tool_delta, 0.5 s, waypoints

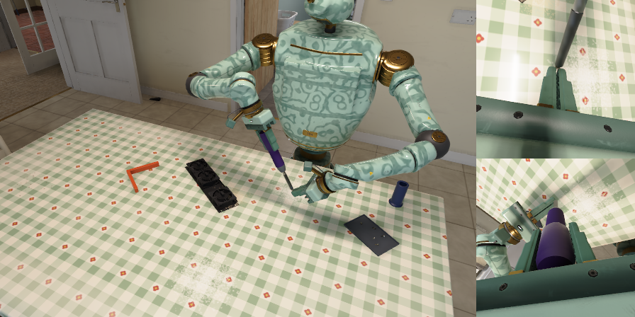R 110 576 878, 45 87 -21, -46 43 78, 37. L 203 733 832, -55 70 46, 56 -11 82, 2. Base. Camera 821, 0 58 81, 100 -1 0

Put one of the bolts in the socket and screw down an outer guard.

R500500499500500500490 L502501498500500500498 B500500500
